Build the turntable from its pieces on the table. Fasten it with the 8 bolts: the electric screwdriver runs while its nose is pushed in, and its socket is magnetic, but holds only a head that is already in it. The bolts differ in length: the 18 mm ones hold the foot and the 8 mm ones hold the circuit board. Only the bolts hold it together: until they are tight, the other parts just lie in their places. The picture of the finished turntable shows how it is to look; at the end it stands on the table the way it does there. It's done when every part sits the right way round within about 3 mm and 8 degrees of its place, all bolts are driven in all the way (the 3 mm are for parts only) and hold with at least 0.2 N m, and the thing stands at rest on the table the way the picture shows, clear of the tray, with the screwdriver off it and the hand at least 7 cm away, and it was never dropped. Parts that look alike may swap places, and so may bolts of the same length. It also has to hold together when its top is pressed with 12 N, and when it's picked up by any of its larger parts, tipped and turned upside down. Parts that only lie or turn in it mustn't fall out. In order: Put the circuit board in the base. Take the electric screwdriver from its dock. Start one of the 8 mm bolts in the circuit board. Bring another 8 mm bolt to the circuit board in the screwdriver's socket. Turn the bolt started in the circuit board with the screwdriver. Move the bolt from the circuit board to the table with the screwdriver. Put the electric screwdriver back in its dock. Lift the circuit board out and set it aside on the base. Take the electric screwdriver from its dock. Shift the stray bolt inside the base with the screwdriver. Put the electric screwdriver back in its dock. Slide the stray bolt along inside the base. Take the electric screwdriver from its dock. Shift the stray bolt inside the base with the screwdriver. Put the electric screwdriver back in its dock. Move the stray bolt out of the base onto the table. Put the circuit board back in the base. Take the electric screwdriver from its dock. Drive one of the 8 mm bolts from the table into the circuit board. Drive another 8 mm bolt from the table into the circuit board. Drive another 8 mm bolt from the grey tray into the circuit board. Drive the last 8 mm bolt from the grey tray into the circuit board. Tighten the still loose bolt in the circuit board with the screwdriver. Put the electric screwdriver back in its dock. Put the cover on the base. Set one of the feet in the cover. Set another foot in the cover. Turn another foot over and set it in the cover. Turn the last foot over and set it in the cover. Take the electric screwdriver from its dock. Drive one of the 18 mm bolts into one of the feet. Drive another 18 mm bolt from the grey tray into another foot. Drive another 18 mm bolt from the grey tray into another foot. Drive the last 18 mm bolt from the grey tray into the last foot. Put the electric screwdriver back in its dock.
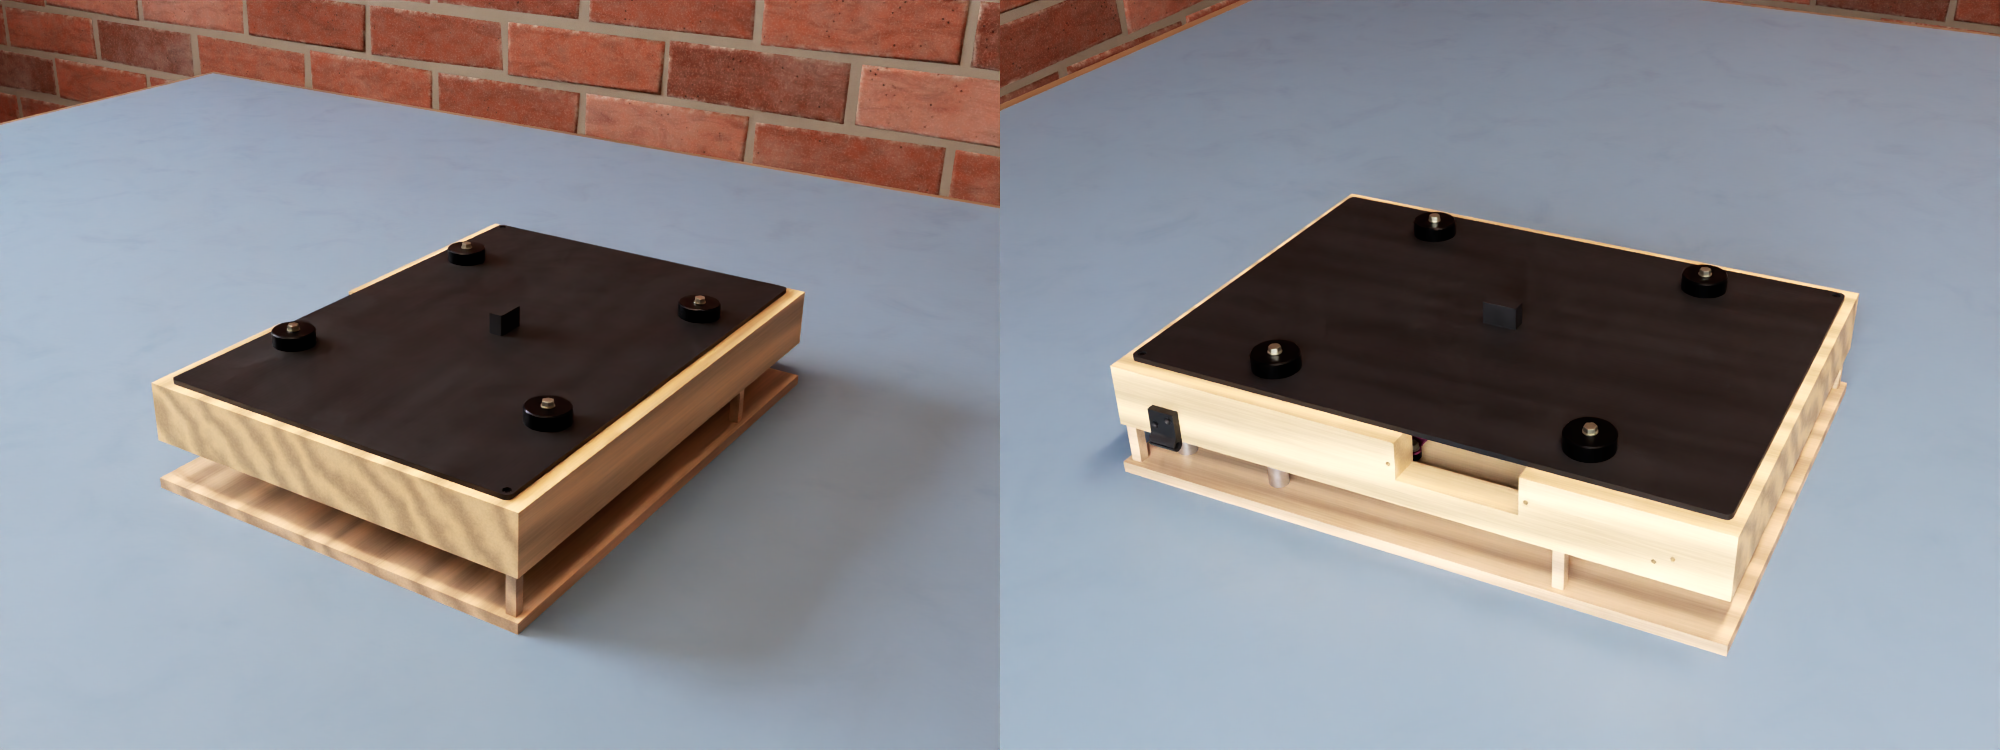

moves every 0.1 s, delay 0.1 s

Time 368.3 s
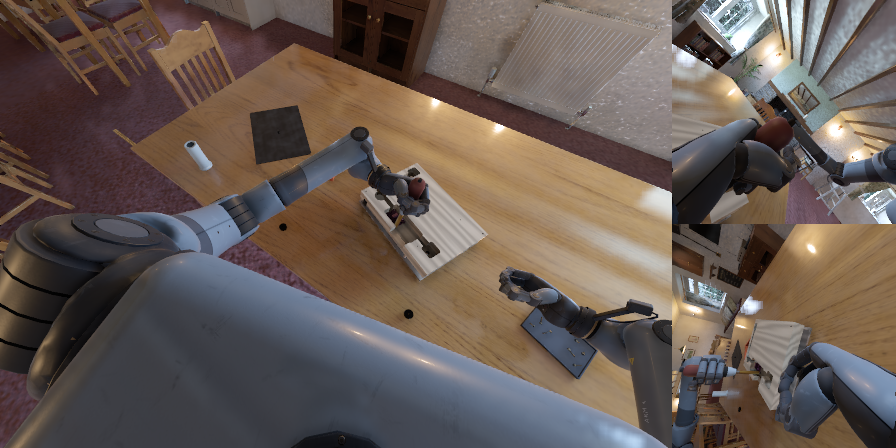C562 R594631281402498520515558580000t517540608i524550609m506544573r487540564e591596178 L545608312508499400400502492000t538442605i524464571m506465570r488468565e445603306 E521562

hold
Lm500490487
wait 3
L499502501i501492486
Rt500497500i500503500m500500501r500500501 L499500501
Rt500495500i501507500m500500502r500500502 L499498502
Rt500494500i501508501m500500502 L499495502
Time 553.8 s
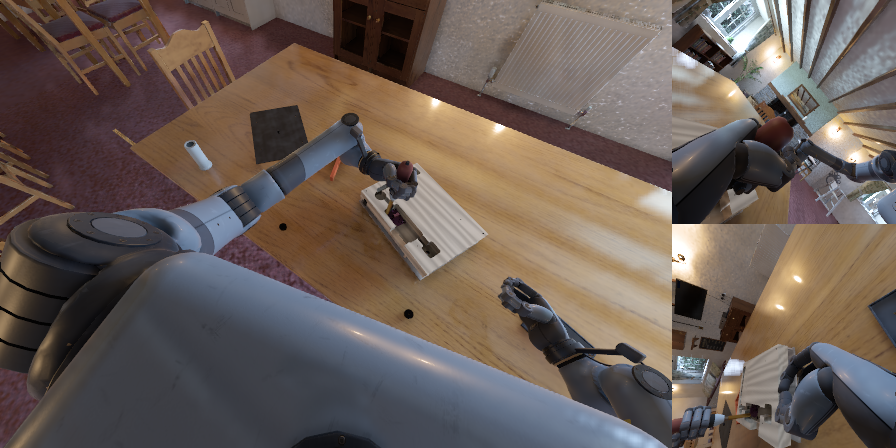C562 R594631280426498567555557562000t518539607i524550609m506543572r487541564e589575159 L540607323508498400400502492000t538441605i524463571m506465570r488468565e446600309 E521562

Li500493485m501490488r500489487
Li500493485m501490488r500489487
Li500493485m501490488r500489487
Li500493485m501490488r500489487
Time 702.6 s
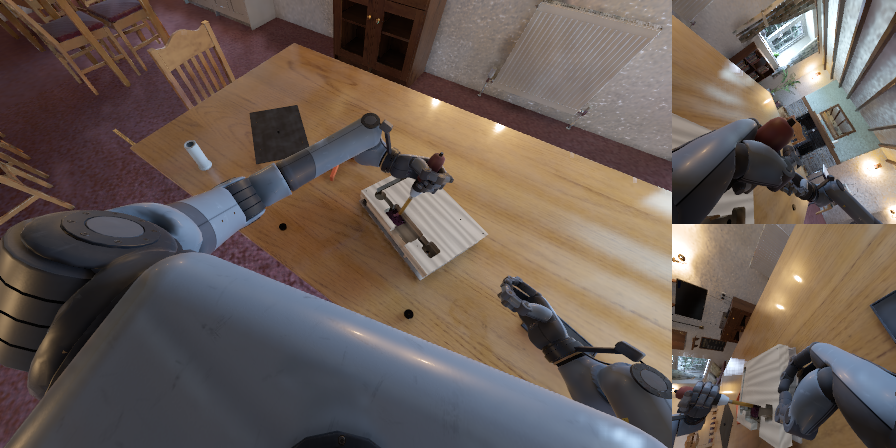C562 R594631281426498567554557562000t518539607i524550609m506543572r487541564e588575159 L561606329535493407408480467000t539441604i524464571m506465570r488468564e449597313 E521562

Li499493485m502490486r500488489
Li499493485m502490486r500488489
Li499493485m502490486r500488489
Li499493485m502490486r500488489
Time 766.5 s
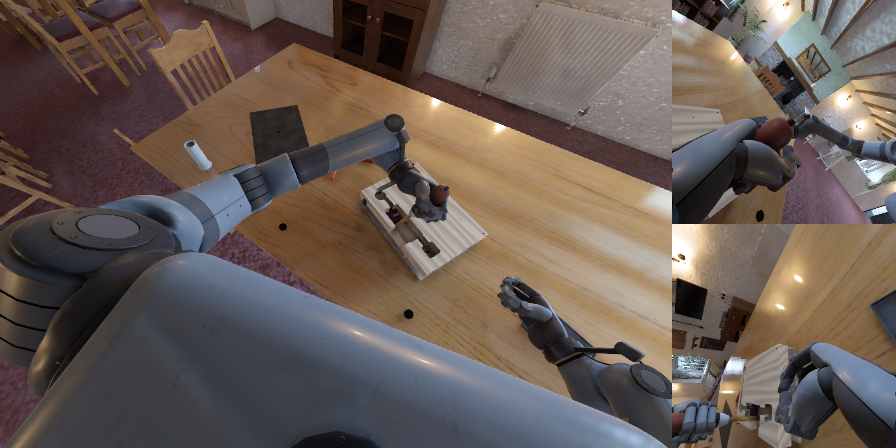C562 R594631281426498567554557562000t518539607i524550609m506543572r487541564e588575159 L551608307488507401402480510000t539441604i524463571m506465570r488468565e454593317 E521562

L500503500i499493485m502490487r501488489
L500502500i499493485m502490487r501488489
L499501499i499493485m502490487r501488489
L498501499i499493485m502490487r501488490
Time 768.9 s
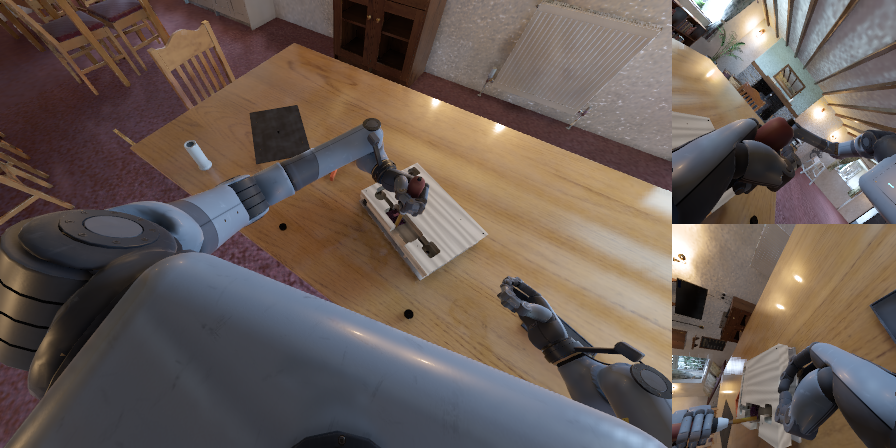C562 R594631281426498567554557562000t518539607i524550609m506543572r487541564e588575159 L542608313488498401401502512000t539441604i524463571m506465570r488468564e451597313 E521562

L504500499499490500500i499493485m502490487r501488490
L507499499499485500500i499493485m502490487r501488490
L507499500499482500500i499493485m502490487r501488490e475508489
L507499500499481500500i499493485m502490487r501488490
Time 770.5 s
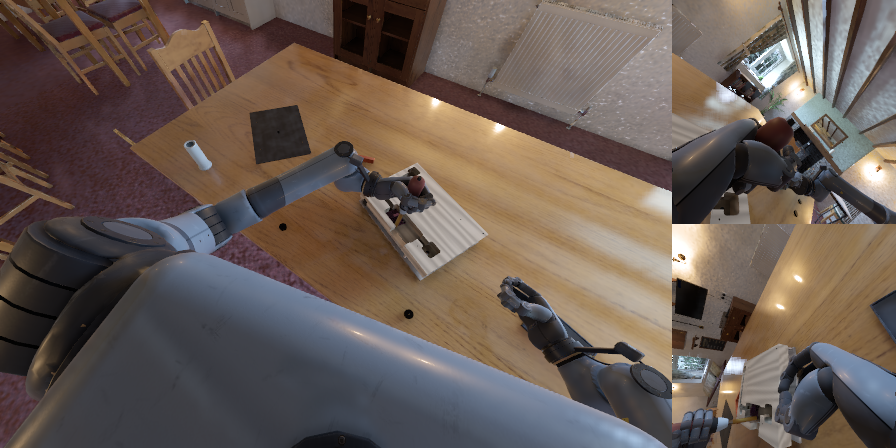C562 R594631281426498567554557562000t518539607i524550609m506543572r487541564e588575159 L550607314542497409409503458000t539441604i524463571m506465570r488468565e432604301 E521562

Li499493485m502490487r501488489
L501500500500496500500i499492485m502490487r501488490
L504500502500488501500i499492485m502490487r501488490
L506500503500483501500i499492485m502490487r501488490e485502489
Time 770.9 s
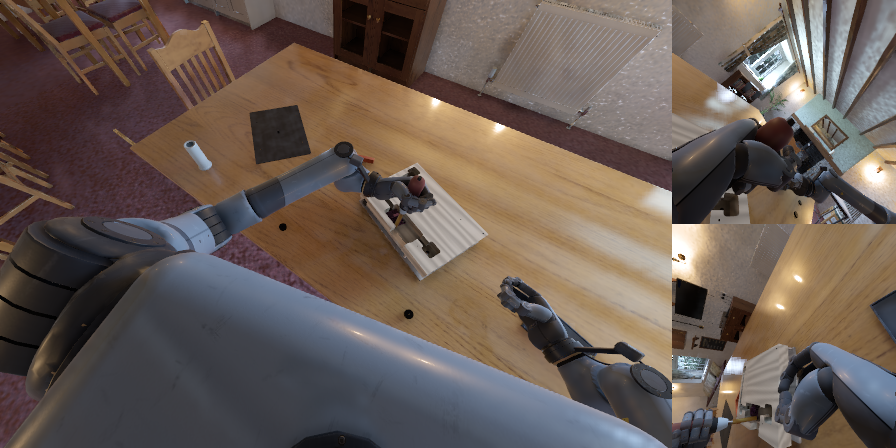C562 R594631281426498567554557562000t518539607i524550609m506543572r487541564e588575159 L550607314547497412412503453000t539441604i524463571m506465570r488468564e429605299 E521562

L506500503500482500500i499493485m502490487r501488490
L506500504500482500500i499493485m502490487r501488489
L506500504500482500500i499493485m502490487r501488489
L506500505500481500500i499492485m502490487r501488489
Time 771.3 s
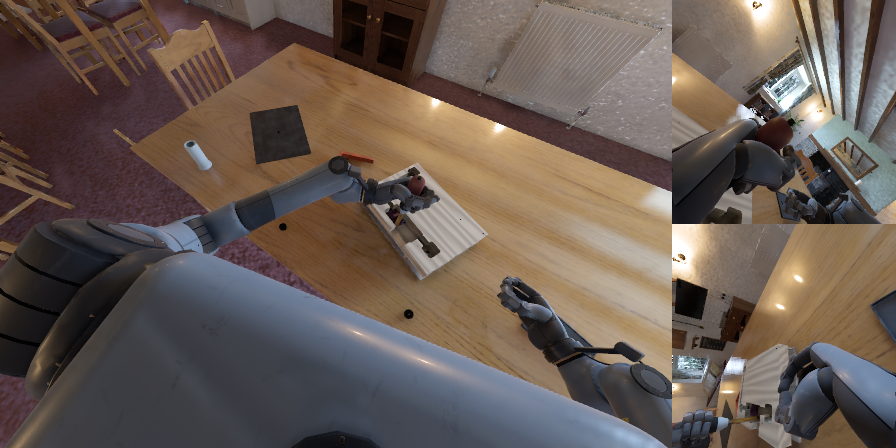C562 R594631281425498567554557562000t518539607i524550609m506543572r487541564e588575159 L554607316568497427427502432000t539441604i524463571m506465570r488468564e424606294 E521562

L505500505500481500500i499492485m502490487r501488490e487492502
L503499504500486500500i499492485m502490487r501488490
Li499492485m502490487r501488490
L500499500500498500500i499493485m502490487r501488490
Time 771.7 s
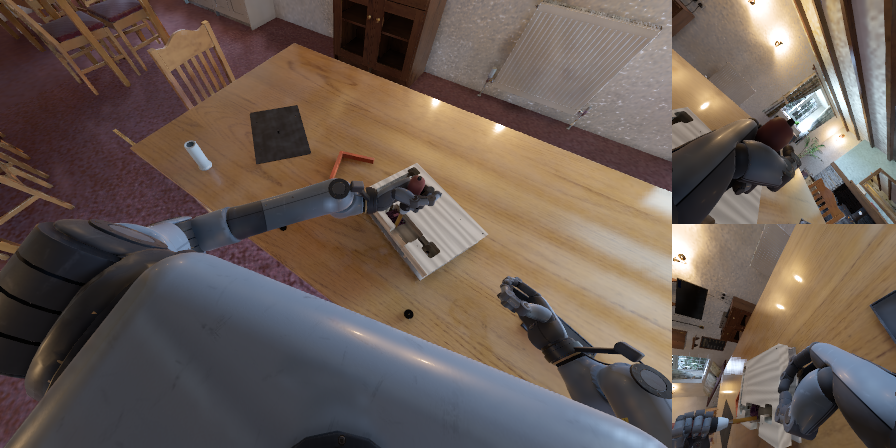C562 R594631281426498567554557562000t518539607i524550609m506543572r487541564e588575159 L556607319583497444444502417000t539441604i524463571m506465570r488468565e420603294 E521562

Li499493485m502490487r501488490
Li499492485m502490487r501488490
Li499492485m502490487r501488490
Li499492485m502490487r501488489
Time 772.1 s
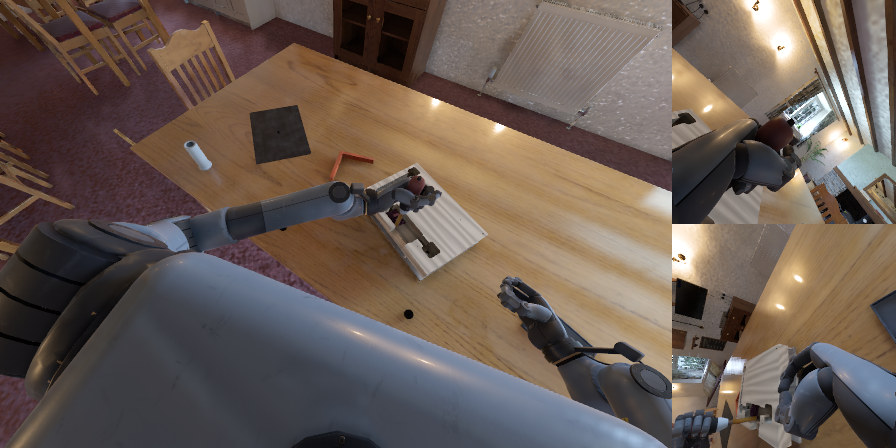C562 R594631281426498567554557562000t518539607i524550609m506543572r487541564e588575159 L556607319583497445445503416000t539441604i524463571m506465570r488468565e420603294 E521562

Li499493485m502490487r501488489
Li499492485m502490487r501488490
L501500500i499492485m502490487r501488490
L503499501500494501500i499492485m502490487r501488490
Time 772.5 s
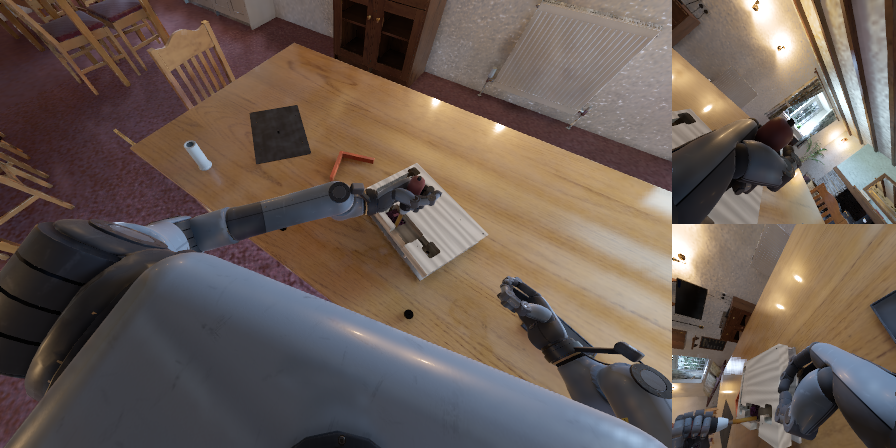C562 R594631281426498567554557562000t518539607i524550609m506543572r487541564e588575159 L556607319583497445445503417000t539441604i524463571m506465570r488468564e420603294 E521562

L505499503500487500500i499493485m502490487r501488490
L503499506500483499500i499492485m502490487r501488490
L501501507500481500500i499492485m502490487r501488490
L503501507500481501500i499492485m502490487r501488490
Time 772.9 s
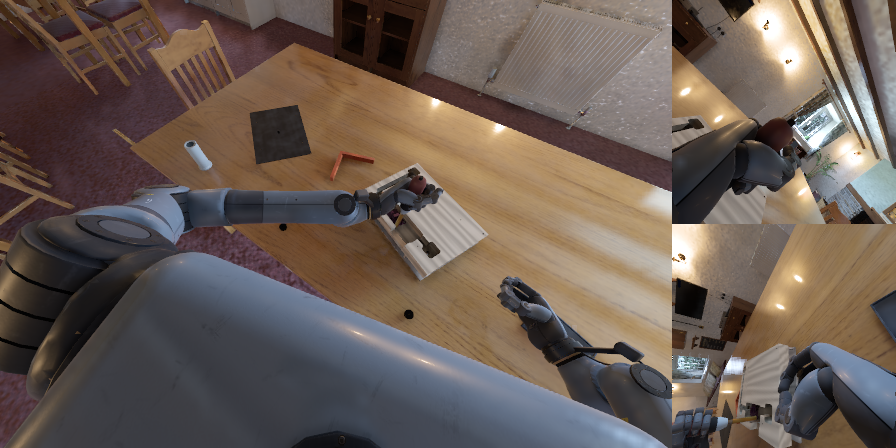C562 R594631281426498567554557562000t518539607i524550609m506543572r487541564e588575159 L558607321593497462462503407000t539440604i524463571m506465570r488468564e420590309 E521562

L503500507500482501500i499492485m502490487r501488490
L502500507500482500500i499492485m502490487r501488490
L502500507500482500500i499492485m502490487r501488490
L501500504500488501500i499492485m502490487r501488490
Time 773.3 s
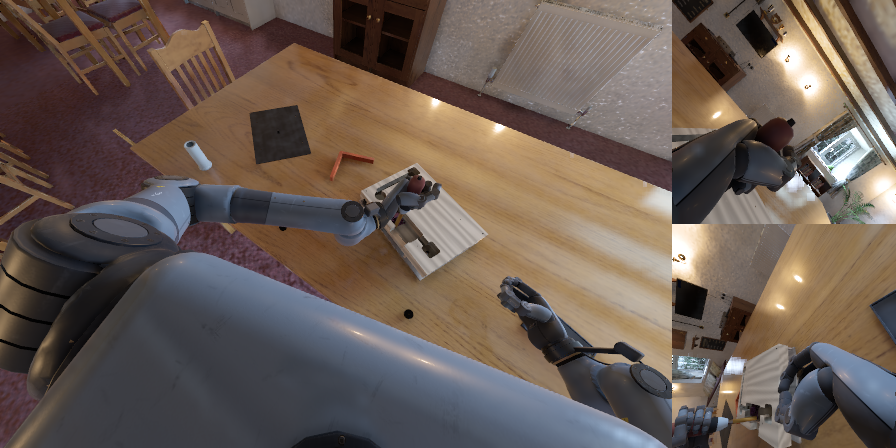C562 R594631281426498567554557562000t518539607i524550609m506543572r487541564e588575159 L559607325599497489489502401000t539440604i524463571m506465570r488468564e424594309 E521562

Li499492485m502490487r501488490
Li499492485m502490487r501488490
Li499492485m502490487r501488490
Li499492485m502490487r501488490
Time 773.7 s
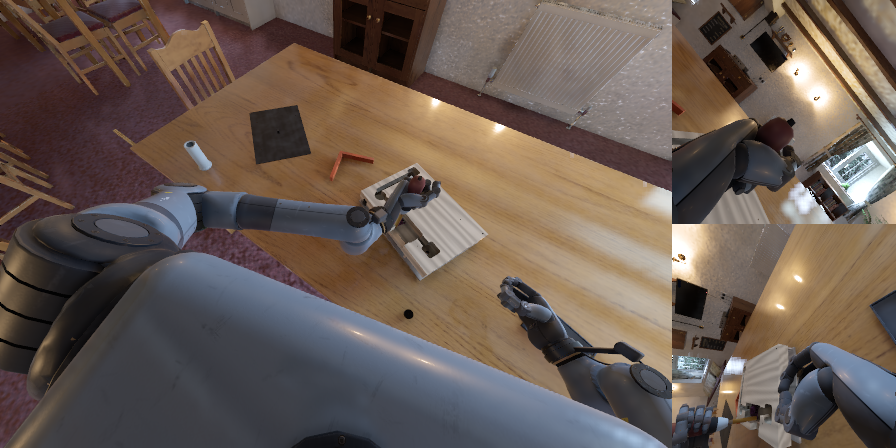C562 R594631281426498567554557562000t518539607i524550609m506543572r487541564e588575159 L559608326600497496496503400000t539440604i524463571m506465570r488468565e425595308 E521562

Li499492485m502490487r501488490
Li499492485m502490487r501488490
Li499492485m502490487r501488490
Li499492485m502490487r501488490
L500499501500497500500i499492485m502490487r501488489
L501499505500491500500i499492485m502490487r501488489
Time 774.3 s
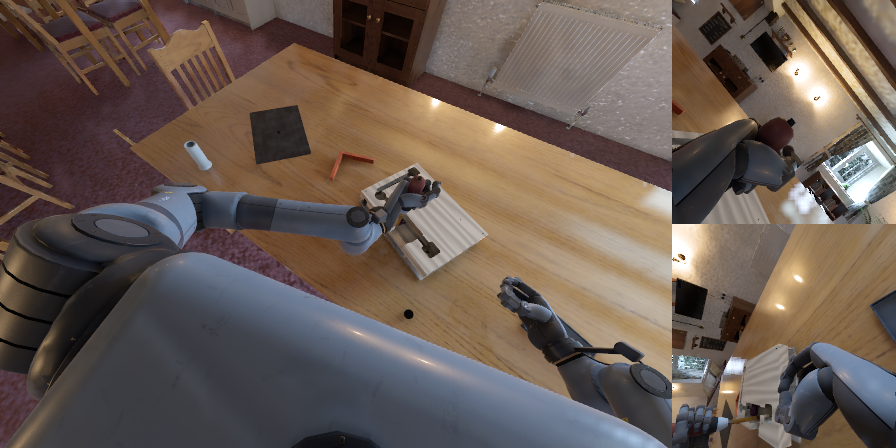C562 R594631281426498567554557562000t518539607i524550609m506543572r487541564e588575159 L559608326600497497497502400000t539440604i524463571m506465570r488468565e425595308 E521562

L501500508500485500500i499492485m502490487r501488490
L500500508500482500500i499493485m502490487r501488490
L499500508501482500500t499497499i499493485m502490487r501488490
L498500508501482500500i499492485m502490487r501488490e519516488
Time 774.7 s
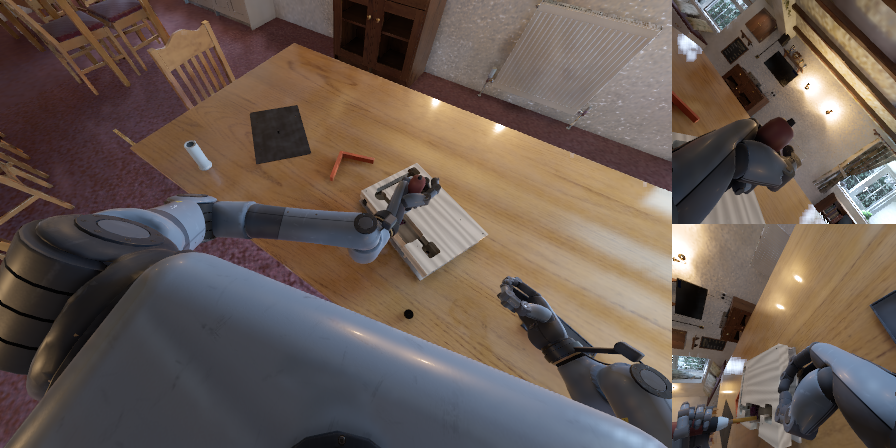C562 R594631281426498567554557562000t518539607i524550609m506543572r487541564e588575159 L559608330598497519519502402000t539440604i524463571m506465570r488469564e431602303 E521562

L498500507500482500500t498495498i499492485m502490487r501488490
L498500507501482500500i499492485m502490487r501488490
L498500506501484500500i499492485m502490487r501488490
L499500503500491500500t499497498i499493485m502490487r501488490
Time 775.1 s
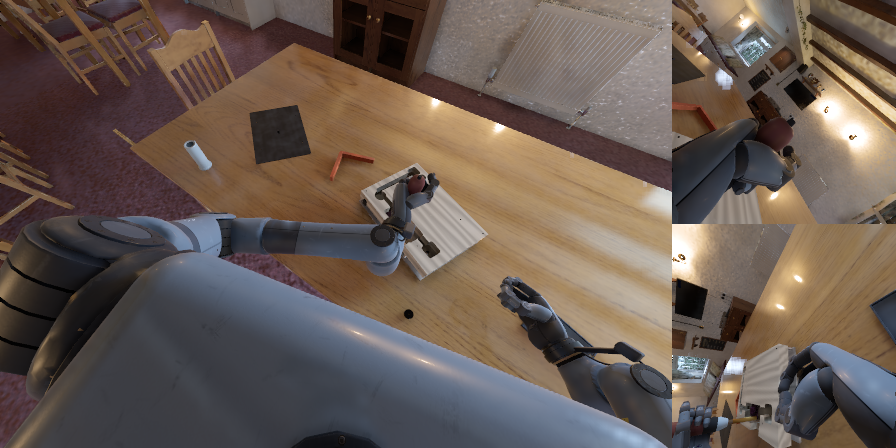C562 R594631281426498567554557562000t518539607i524550609m506543572r487541564e588575159 L558607333591497542542502409000t538441604i524463571m506465570r488469564e438607298 E521562

Li499493485m502490487r501488490
Li499493485m502490487r501488490
L500500500501500500500t499497499i499492485m502490487r501488490
Li499492486m502490487r501488490
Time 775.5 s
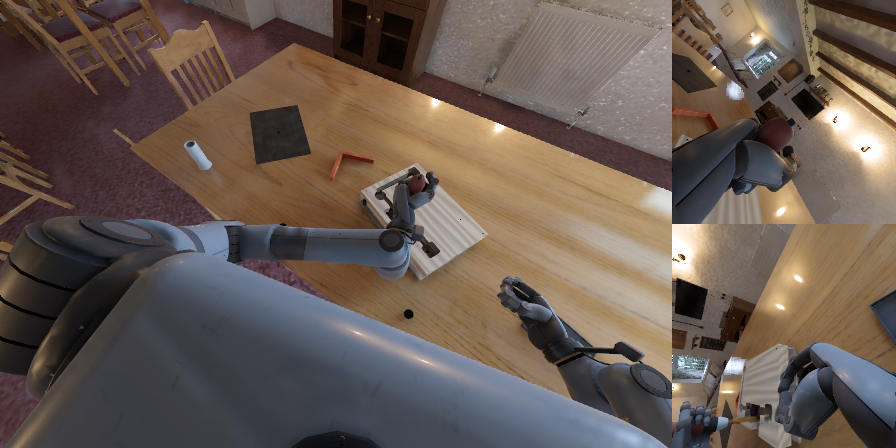C562 R594631281426498567554557562000t518539607i524550609m506543572r487541564e588575159 L557607334587497549549502413000t538441604i524463571m506465570r488468564e441609296 E521562

Li499492486m502490487r501488490
Li499492485m502490487r501488490
Li499493485m502490487r501488490
Li499493485m502490487r501488490
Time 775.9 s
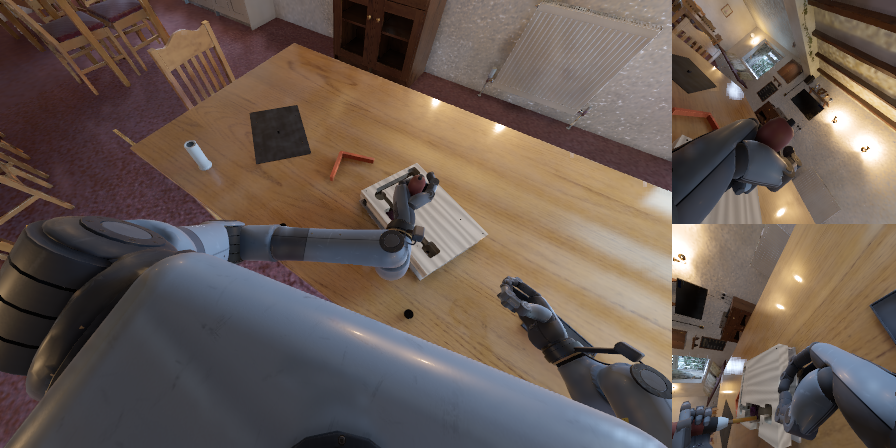C562 R594631281426498567554557562000t518539607i524550609m506543572r487541564e588575159 L557607334587497549549503413000t539441605i524463571m506465570r488468564e441609296 E521562

Li499493485m502490487r501488490
Li499492485m502490487r501488490
Li499492485m502490487r501488490
Li499493485m502490487r501488490
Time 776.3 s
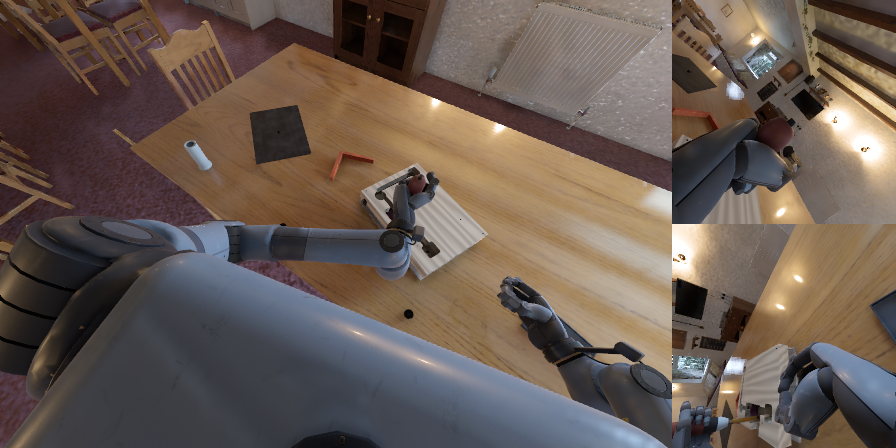C562 R594631281426498567554557562000t518539607i524550609m506543572r487541564e588575159 L557607334587497549549503413000t539441605i524463571m506465570r488468564e441609296 E521562

Li499493485m502490487r501488490
Li499493485m502490487r501488490
Li499492485m502490487r501488490
Li499492485m502490487r501488490
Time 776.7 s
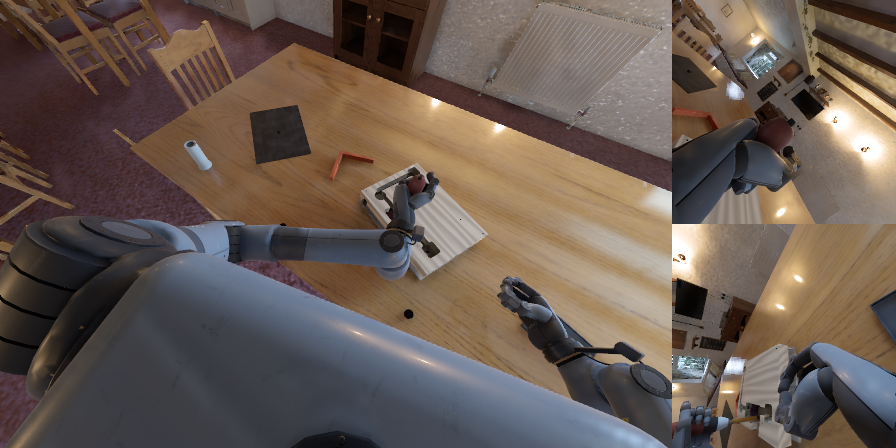C562 R594631281426498567554557562000t518539607i524550609m506543572r487541564e588575159 L557607334587497549549503413000t539441605i524463571m506465570r488468564e441609296 E521562

Li499493485m502490487r501488490
Li499493485m502490487r501488490
Li499493485m502490487r501488490
Li499492485m502490487r501488490
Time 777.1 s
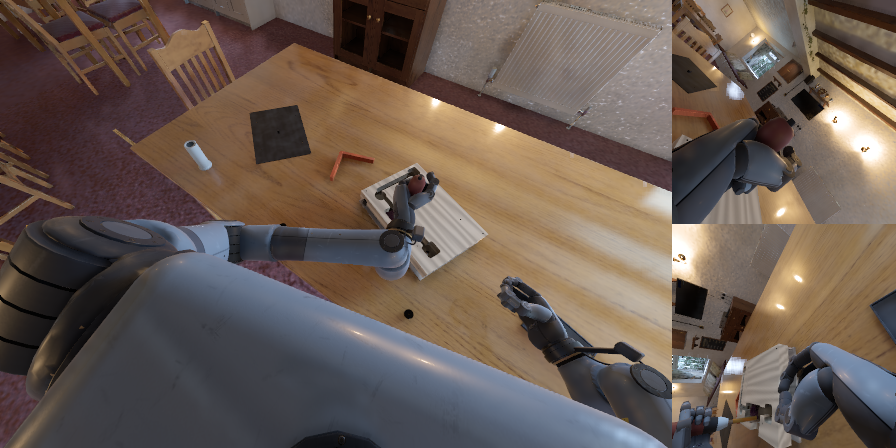C562 R594631281426498567554557562000t518539607i524550609m506543572r487541564e588575159 L557607334587497549549503413000t539441605i524463571m506465570r488468564e441609296 E521562

Li499492485m502490487r501488490
Li499493485m502490487r501488490
Li499493485m502490487r501488490
Li499493485m502490487r501488490
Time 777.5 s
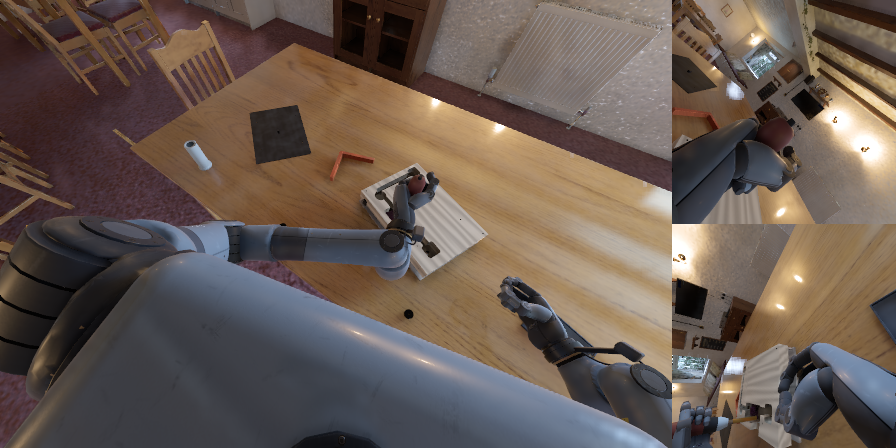C562 R594631281426498567554557562000t518539607i524550609m506543572r487541564e588575159 L557607334587497549549503413000t539441605i524463571m506465570r488468564e441609296 E521562

Li499493485m502490487r501488490
Li499493485m502490487r501488490
Li499493485m502490487r501488490
Li499493485m502490487r501488490
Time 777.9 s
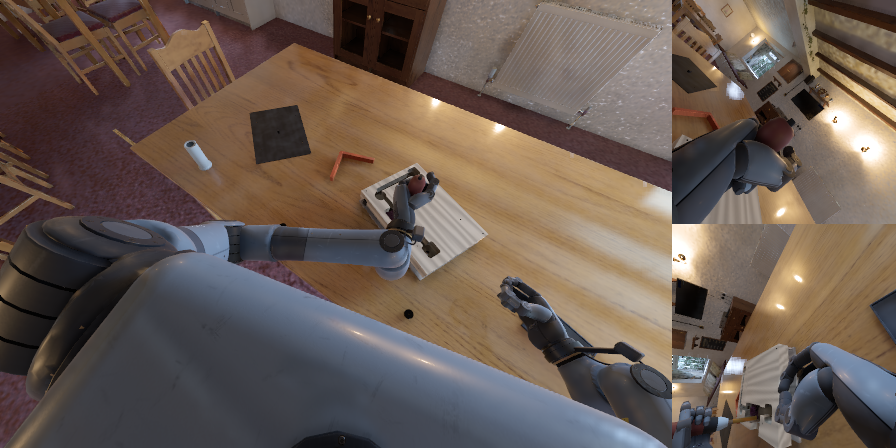C562 R594631281426498567554557562000t518539607i524550609m506543572r487541564e588575159 L557607334587497549549503413000t539441605i524463571m506465570r488468564e441609296 E521562

Li499493485m502490487r501488490
Li499493485m502490487r501488490
Li499493485m502490487r501488490
Li499493485m502490487r501488490
